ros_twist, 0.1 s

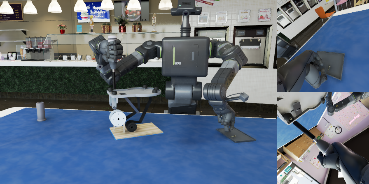R 683 -304 355, 100 2 -8, -3 99 -12, 0, tips 36 63 103, 20 35 71, 6 34 71, -9 30 66, -21 28 66. L 537 187 23, 6 13 -99, 89 -46 -1, 3, tips 17 -34 106, 18 -60 108, 7 -44 74, -10 -40 66, -21 -39 59. Base. Camera 1491 -43 381, -97 -17 -20, -18 98 -1

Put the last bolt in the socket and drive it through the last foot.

right_twist: {linear: {x: -0.003, y: -0.004, z: 0.034}, angular: {x: 0.00, y: 0.00, z: 0.00}}
right_gripper: {position: 0.000}
right_thumb: {thumb_x: 0.000, thumb_y: 0.000, thumb_z: 0.000}
right_index: {index_x: 0.000, index_y: 0.000, index_z: 0.000}
right_middle: {middle_x: 0.000, middle_y: 0.000, middle_z: 0.000}
right_ring: {ring_x: 0.000, ring_y: 0.000, ring_z: 0.000}
right_little: {little_x: 0.000, little_y: 0.000, little_z: 0.000}
left_twist: {linear: {x: 0.000, y: 0.000, z: 0.000}, angular: {x: 0.00, y: 0.00, z: 0.00}}
left_gripper: {position: 0.003}
left_thumb: {thumb_x: 0.000, thumb_y: 0.000, thumb_z: 0.000}
left_index: {index_x: 0.000, index_y: 0.000, index_z: 0.000}
left_middle: {middle_x: 0.000, middle_y: 0.000, middle_z: 0.000}
left_ring: {ring_x: 0.000, ring_y: 0.000, ring_z: 0.000}
left_little: {little_x: 0.000, little_y: 0.000, little_z: 0.000}
cmd_vel: {linear: {x: 0.000, y: 0.000}, angular: {z: 0.00}}
